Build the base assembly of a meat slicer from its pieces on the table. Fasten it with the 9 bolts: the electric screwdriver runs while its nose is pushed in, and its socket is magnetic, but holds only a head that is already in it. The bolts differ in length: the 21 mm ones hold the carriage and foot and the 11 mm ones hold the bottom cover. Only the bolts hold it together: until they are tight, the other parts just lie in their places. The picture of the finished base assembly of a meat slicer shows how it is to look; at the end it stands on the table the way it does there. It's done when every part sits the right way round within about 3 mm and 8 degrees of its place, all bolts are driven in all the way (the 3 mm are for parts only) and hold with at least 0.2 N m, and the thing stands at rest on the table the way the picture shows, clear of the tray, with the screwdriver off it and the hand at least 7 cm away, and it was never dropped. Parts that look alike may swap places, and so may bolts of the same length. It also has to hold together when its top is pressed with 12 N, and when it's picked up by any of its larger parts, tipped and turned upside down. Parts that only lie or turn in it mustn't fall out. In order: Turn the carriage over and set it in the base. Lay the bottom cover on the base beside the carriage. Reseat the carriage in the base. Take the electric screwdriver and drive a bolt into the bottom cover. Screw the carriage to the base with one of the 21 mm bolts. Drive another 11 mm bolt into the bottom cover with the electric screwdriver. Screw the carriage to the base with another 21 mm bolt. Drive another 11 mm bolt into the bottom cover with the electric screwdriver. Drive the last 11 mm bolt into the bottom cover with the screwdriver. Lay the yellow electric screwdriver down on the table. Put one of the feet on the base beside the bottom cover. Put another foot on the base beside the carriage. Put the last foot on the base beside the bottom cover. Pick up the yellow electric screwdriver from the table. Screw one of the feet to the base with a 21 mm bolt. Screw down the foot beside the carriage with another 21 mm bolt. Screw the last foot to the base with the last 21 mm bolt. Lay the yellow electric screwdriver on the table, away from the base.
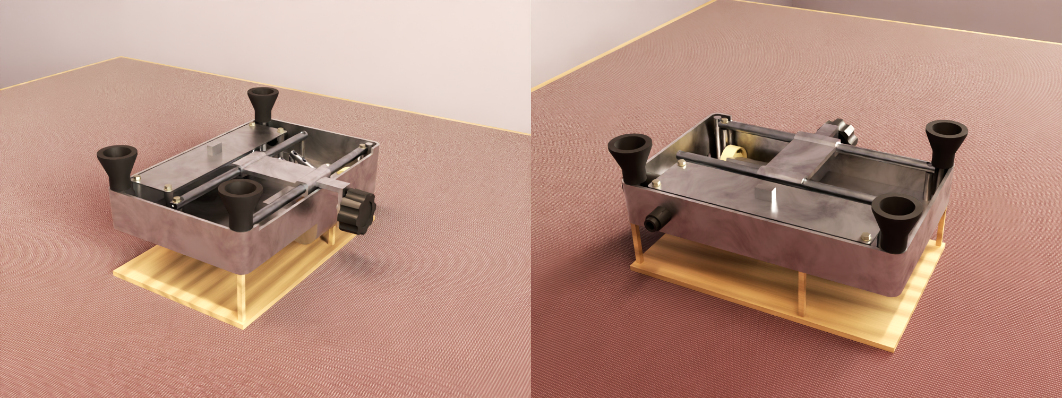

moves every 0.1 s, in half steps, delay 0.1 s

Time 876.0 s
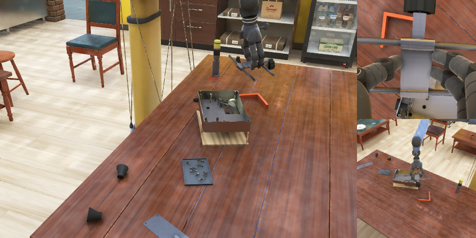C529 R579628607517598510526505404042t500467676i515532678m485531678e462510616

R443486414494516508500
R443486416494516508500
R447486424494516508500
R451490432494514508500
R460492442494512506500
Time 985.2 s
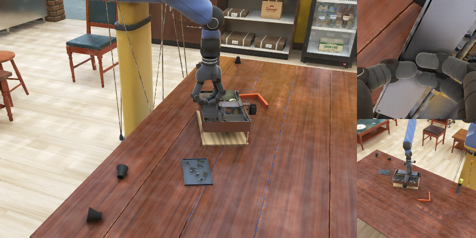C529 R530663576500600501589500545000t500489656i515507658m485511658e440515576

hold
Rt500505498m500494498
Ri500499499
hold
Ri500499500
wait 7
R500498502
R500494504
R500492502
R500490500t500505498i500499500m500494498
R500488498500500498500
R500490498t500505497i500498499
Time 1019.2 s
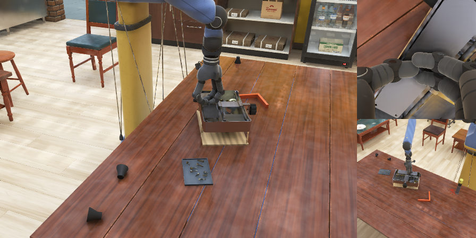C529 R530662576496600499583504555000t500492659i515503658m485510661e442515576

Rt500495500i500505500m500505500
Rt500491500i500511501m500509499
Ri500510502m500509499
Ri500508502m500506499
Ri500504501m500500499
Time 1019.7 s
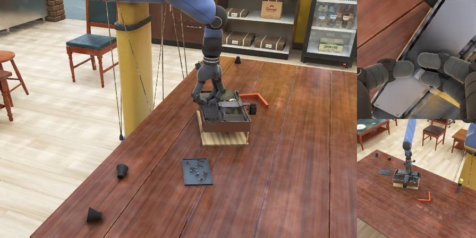C529 R530662576496600499583504555010t500483659i515513658m485518660e442515576

Rt500497500i500505501m500499500
Rt500495500i500506501m500501500
R498494502t500496500
hold
hold
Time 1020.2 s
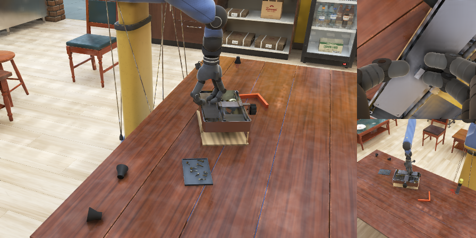C529 R530662576496600499583504555020t500478658i515521660m485521660e442515576

hold
hold
R500496502
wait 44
R500494504500504498500t500502500i500498500m500498500
R504490506500512494500
R504490506500516494500i500499499m500499499
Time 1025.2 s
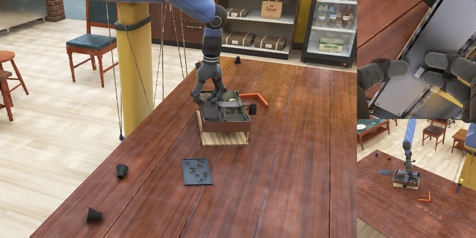C529 R530661576497600499584503553020t500478658i515521660m485521660e442515576

R502496506500514496500t500503499i500498499m500498499
Rt500504498i500497498m500497498
R500500504500502498500t500504498m500498499
Rt500499501i500500501m500500501
hold
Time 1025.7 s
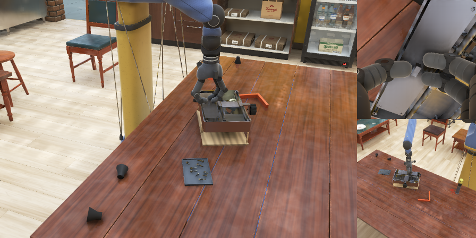C529 R531661576500600499589500546013t500483657i515518659m485518659e440514576

Ri500501501
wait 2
Rt500501500i500498500m500498500
R498500504t500502499i500499499m500499499
R496504504502500500500t500504499i500497499m500497499
R496506504t500505498i500497499m500497499
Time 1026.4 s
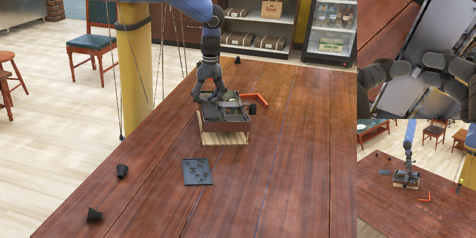C529 R531661577500600500589500546014t500481658i515518660m485518660e440514576

R498508504
Rt500498501i500501501m500501501
hold
Rt500496502
Rt500497502i500503502m500503502
Rt500497502
Rt500497502i500503502m500503502
hold
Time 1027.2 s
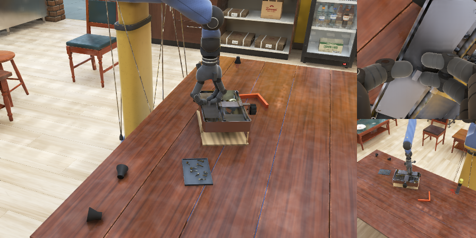C529 R531663577501600500589499546011t500482658i515516659m485516659e440515576

Rt500497502i500503502m500503502
Rt500500502i500500502m500500502
Rt500501500i500499500m500500501
Rt500504499i500497499m500497499
Rt500507497i500495498m500495498
Ri500495498m500495498
Rt500505498i500496499m500496499
Rt500503499i500497499m500496499
Rt500503499i500498500
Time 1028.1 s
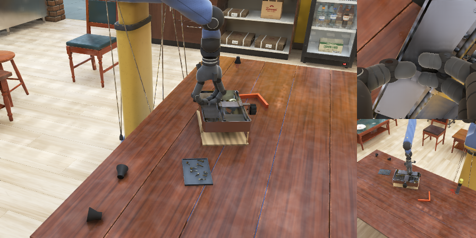C529 R531663577501600500589499546001t500488656i515511658m485513658e440515576

Rt500503499i500498500m500495499
Rt500504499i500498500
Ri500498500
Rt500504499i500498500m500495499
R500500502
hold
Rt500505498i500499500m500494498
hold
Ri500499500
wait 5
R500496502
R500494502
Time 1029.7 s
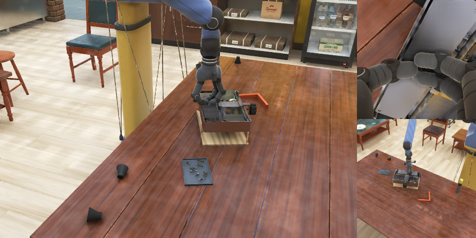C529 R530663577500600500589499546000t500490657i515506657m485511659e440515576

R500490502i500499500m500494498
R498486500t500504498m500494498
R498488500t500505498i500498500
R496490500
R498492500m500494497
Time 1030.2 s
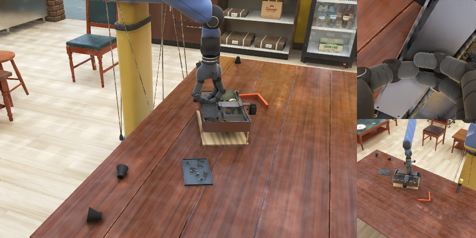C529 R530661576501600500589499546000t500492657i515505658m485510660e439515576

Rt500505497i500498499m500493497
hold
hold
Rt500506497
hold
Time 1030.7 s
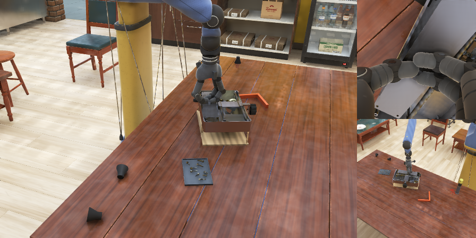C529 R530661576500600500589499546000t500492658i515505658m485510660e439514576

hold
Rt500506496i500498499m500492496
hold
hold
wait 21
R498496502498496502500
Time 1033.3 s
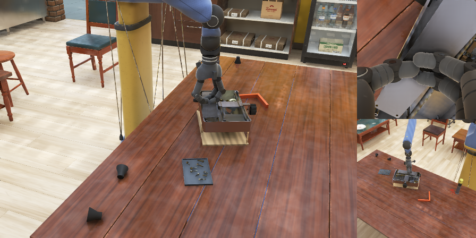C529 R530661576500600500589499546000t500492658i515505658m485510660e439514576

R496498500496488508500
R496500502496486508500
R498498502
hold
hold
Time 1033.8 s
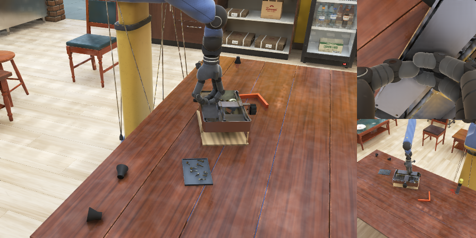C529 R530662575496600498585504553000t500492658i515505658m485510660e442515576

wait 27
Rm500493497
hold
hold
Rm500492496
hold
hold
hold
hold
hold
hold
hold
hold
hold
hold
hold
hold
hold
R500498502
R500502504498498500500
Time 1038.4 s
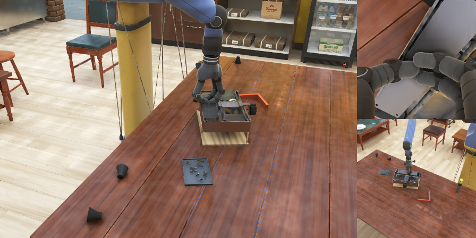C529 R530661575496600498585504553000t500492658i515505658m485510660e442515576

R500504504498496500500
hold
Rt500506497
hold
R498498504500500500500
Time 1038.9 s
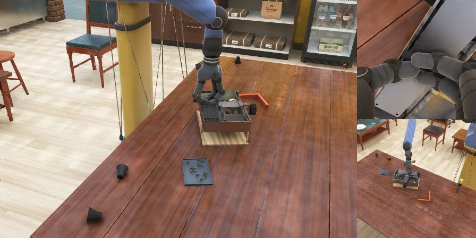C529 R530662575496600498584504554000t500493657i515502657m485510660e443515576

hold
hold
hold
hold
hold
hold
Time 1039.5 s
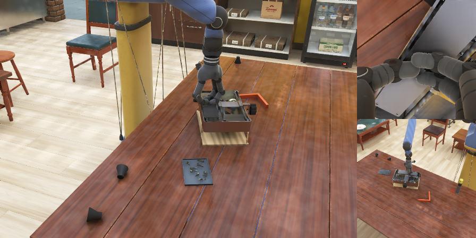C529 R530662575496600498584504554000t500493657i515502657m485510660e443516576

hold
hold
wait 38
R498496502m500492497
hold
R498496500m500492496
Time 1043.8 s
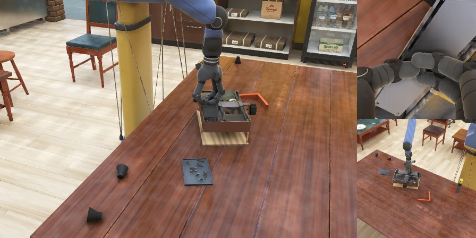C529 R530662576496600498584505554000t500493658i515503657m485510661e443515576

R498494500500498500500
R498494498
R498496498500498500500i500499500
R498498498
hold
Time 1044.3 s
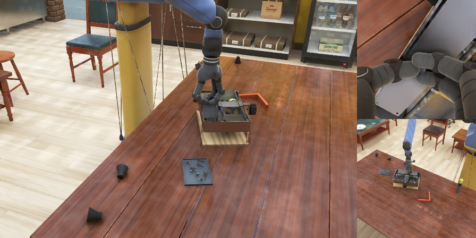C529 R529662575496600498583505555000t500493658i515503657m485510661e442515576

R500500502m500491496
hold
R498500504i500501501m500492497
R498500504i500501500m500492496
Ri500501500
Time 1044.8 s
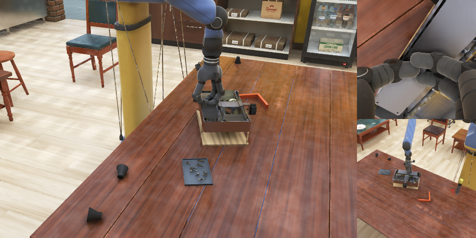C529 R529662574496600498583505555000t500493657i515501657m485510661e443515576

hold
hold
hold
Rt500506497
Rt500504498i500502501m500493497
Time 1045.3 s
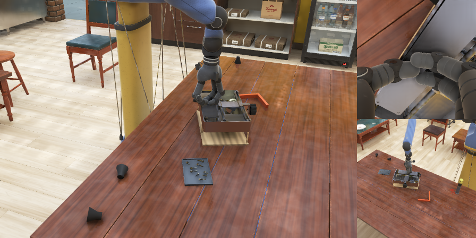C529 R529662574496600498583505555000t500493657i515501657m485509660e443516576

Rt500506497i500500501m500492497
Rm500492496
Rt500503498i500501501m500494497
Rt500506496i500498499m500493496
Rt500498501i500503502m500500501
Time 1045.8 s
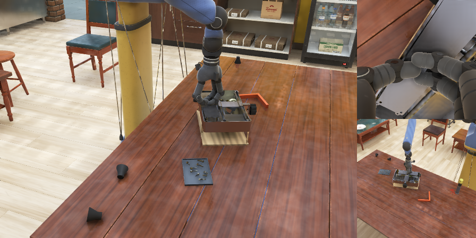C529 R530662574496600498583505555000t500495657i515502658m485505659e443516576

Rt500504498i500498499m500496499
hold
hold
Rt500504498i500497499
Rm500497499
Rt500504498
hold
Rt500504498
hold
hold
Rt500504498
Rm500497499
Ri500496498
Rt500504497
Rt500505497m500497498
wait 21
R498494502
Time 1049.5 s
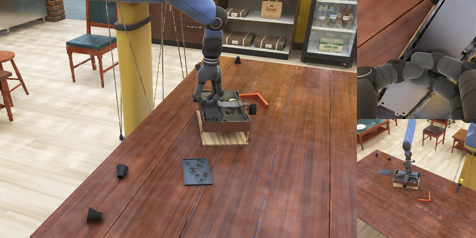C529 R529663574496600498583505556000t500498657i515502658m485501658e443516576

R498492502
R500492502
R500494502500498500500
R502496500i500496499
R502498498
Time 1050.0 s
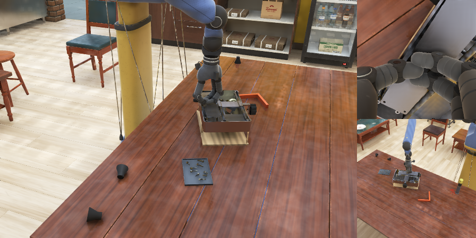C529 R529662574496600498583505556000t500498656i515502658m485500657e442515576

R500500498
R498500498t500494502i500505502m500506503
R498502500t500503499i500497499m500498500
Rt500493503i500506502m500507503
R498504502
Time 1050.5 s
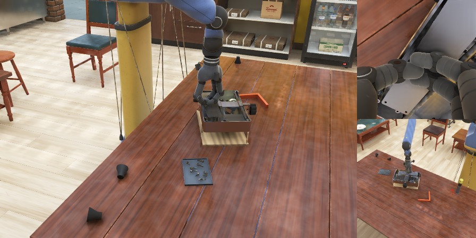C529 R530662574496600498582504556000t500499655i515500658m485500658e443515576

R498502502
Rt500494503
R500496502500500500500
hold
Rt500500501i500501500m500501500
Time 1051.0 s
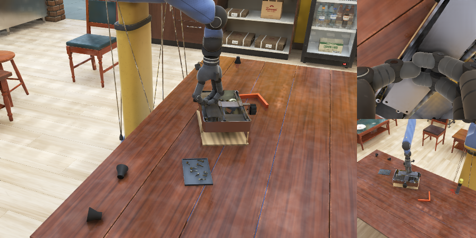C529 R529662573496600498582504556000t500493657i515504659m485505659e442515576

Rt500503499i500499500m500498499
hold
Rt500501499i500500501m500499500
Ri500501501m500501500
Rt500499500i500502501
Rt500501500i500501501m500501500
Rt500502499i500501500m500499500
Ri500499500
Rt500501499i500500501
hold
Ri500501501m500500501
Rm500500501
Rm500501500
Rt500501500m500500499
Rm500500499
Ri500501500m500499500
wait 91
R498496502t500502498i500499500
R498494502m500498499
R498488502
R498484504t500502499
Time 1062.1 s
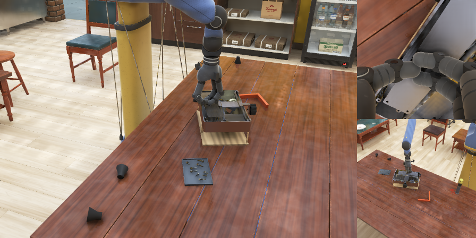C529 R529661573496600498582504556000t500494657i515504659m485505659e442515576

R498472504
R500458504
R500454502
R498458502m500499500
R498472502
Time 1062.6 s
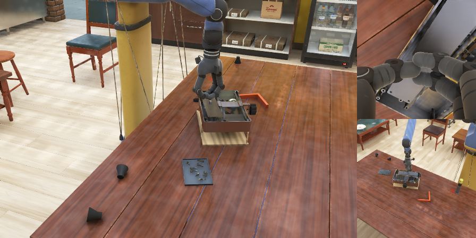C529 R529654573496600498582504556000t500494657i515504659m485504659e439513576

R498488502
Rt500501499i500500501
Ri500501500m500499499
Ri500501500
Rt500501500i500500499
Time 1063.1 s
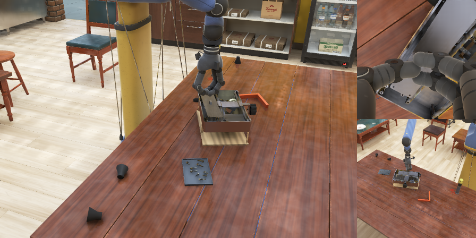C529 R529651573496600498582504556000t500494657i515504659m485505659e437512576

Rt500503499i500498499m500498499
Rt500502500i500499500m500499500
Rt500492508i500507507m500507507
Rt500465522i500533523m500533523
Rt500433523i500571522m500571521
Rt500432513i500569513m500569513
Rt500446499i500546501m500545501
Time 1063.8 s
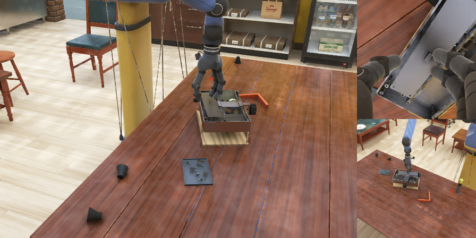C529 R529651573496600498582504556079t500449682i515551684m485551684e437512576

Rt500472494i500523495m500523495
Rt500486496i500514496m500514496
Rt500495498
Rt500497499i500506498m500506498
hold
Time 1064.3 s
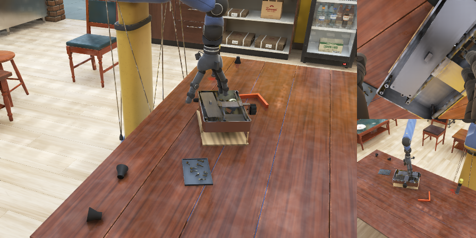C529 R529651573496600498582504556152t500408677i515589679m485590679e437512576

Rt500500499
Rt500501500
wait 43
R502496506500502498500t500507500i500493500m500493500
R508498516502504494500t500512500i500488500m500488500
R510504520502504492500t500511500i500489500m500489500
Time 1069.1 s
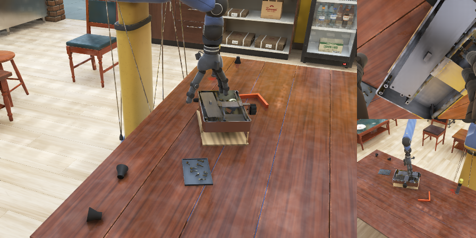C529 R530651574497600498583503556151t500412677i515586679m485586679e437512576

R506514514502502494500t500509499i500489499m500490499
R502520508t500507500i500489500m500489500
R500518504t500506500i500489500m500489500
R500516502t500506500i500488500m500488500
R498512502t500507500i500489500m500489500
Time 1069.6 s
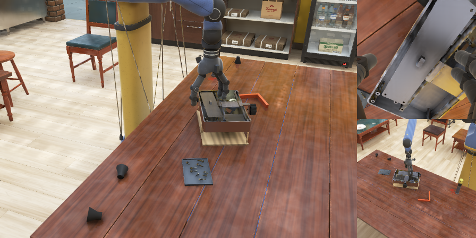C529 R531655576500600500584500555120t500426677i515568678m485569678e437513576

R498508502t500507500i500489500m500489500
R498502502t500508500i500488500m500488500
Rt500508500i500488500m500488500
Rt500509500i500488500m500488500
Rt500509500i500494500m500501500
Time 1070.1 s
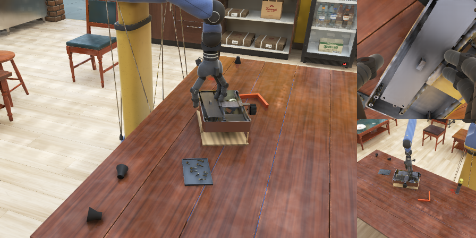C529 R531657576501600500584499555093t500437677i515552678m485554678e438514576

R498498502t500509500i500502500m500503500
Rt500509500
Rt500509500
Rt500511500
Rt500512500
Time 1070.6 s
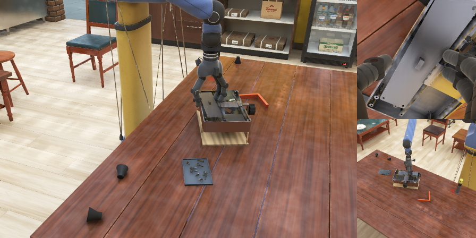C529 R531658576501600500584499554079t500451677i515551678m485554678e438514576

Rt500512500
Rt500512500
Rt500513500
Rt500504499i500497500m500497500
Rt500510496i500490499m500491499
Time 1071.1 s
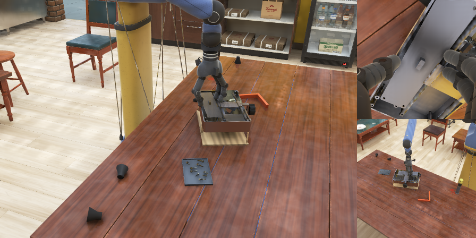C529 R531657576500600500584500554068t500463678i515552678m485555678e438514576

Rt500517494i500484499m500485499
Rt500522493i500482498m500483499
Rt500523493i500482498m500485499
Rt500523493
Rt500525493i500483498m500485498
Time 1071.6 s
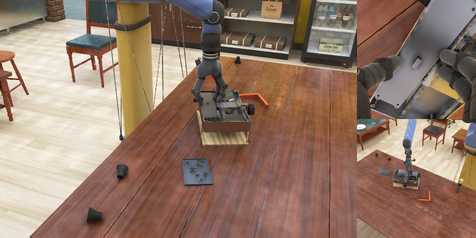C529 R531658576500600500585500553060t500464677i515546678m485547678e438514576

hold
hold
Ri500483497
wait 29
Rt500524493
R504492504t500516495i500486498m500488498
R504488504t500503498i500491499m500491499
R504480504t500495500i500494500m500493500
R502470502t500494500
R498470500m500495500
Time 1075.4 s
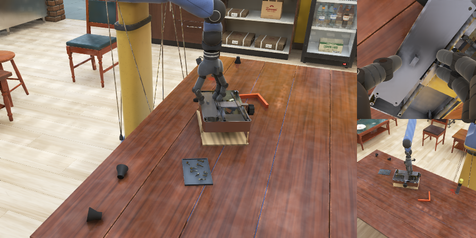C529 R532656576500600500584500554056t500463676i515540678m485544678e438514576

R496474502t500497500i500501500m500494499
R496480502
R500488502m500499500
Rm500501500
R500496502
